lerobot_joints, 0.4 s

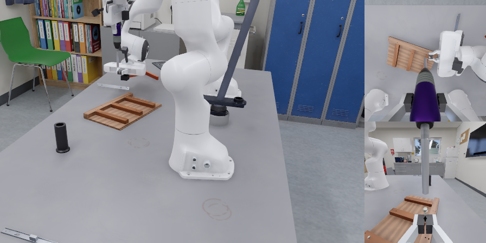R joints -15 32 21 136 91 81 14, 479 -101 141, 0 100 5, 100 0 0, 2. L joints 28 10 19 105 -3 66 48, 477 -74 342, -1 1 -100, 0 -100 -1, 35. Camera -71 1325 632, 15 -89 -44, -98 -19 5
{"right_j1.pos": -14.7, "right_j2.pos": 31.6, "right_j3.pos": 21.3, "right_j4.pos": 136.1, "right_j5.pos": 91.3, "right_j6.pos": 81.3, "right_j7.pos": 13.6, "right_grip.pos": 3, "left_j1.pos": 27.8, "left_j2.pos": 9.7, "left_j3.pos": 19.4, "left_j4.pos": 105.0, "left_j5.pos": -3.2, "left_j6.pos": 66.4, "left_j7.pos": 48.5, "left_grip.pos": 44}

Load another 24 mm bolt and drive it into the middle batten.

{"right_j1.pos": -13.6, "right_j2.pos": 31.8, "right_j3.pos": 22.5, "right_j4.pos": 135.7, "right_j5.pos": 93.5, "right_j6.pos": 80.2, "right_j7.pos": 13.4, "right_grip.pos": 4, "left_j1.pos": 27.8, "left_j2.pos": 9.7, "left_j3.pos": 19.4, "left_j4.pos": 104.9, "left_j5.pos": -3.2, "left_j6.pos": 66.5, "left_j7.pos": 48.5, "left_grip.pos": 0}
